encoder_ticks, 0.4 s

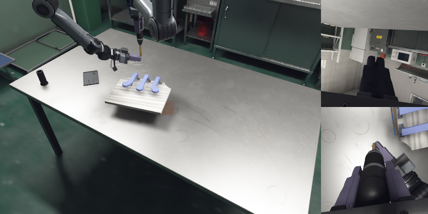R joints 2 4 -47 105 21 -103 -67, 332 -6 343, 0 1 -100, -100 -6 0, 36. L joints 1 19 -64 58 10 28 18, 325 4 162, 57 -76 -31, 80 61 0, 2. Torso joints 759. Base. Camera -762 -586 900, 68 28 -68, 39 -92 1
2069,2098,1514,3237,2287,876,1282,36,2064,2265,1314,2707,2166,2367,2252,2,759,0,0,2048

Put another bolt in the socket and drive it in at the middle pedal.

2068,2097,1516,3236,2287,876,1281,0,2064,2265,1314,2707,2166,2367,2252,19,760,0,0,2048
